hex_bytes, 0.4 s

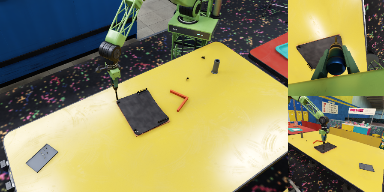R -203 1028 1048, -1 100 -1, -46 0 89, 36. Base. Camera 1971, -2 73 68, 100 3 0

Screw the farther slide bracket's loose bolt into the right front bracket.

7CF81F88D800800800FFF800800800
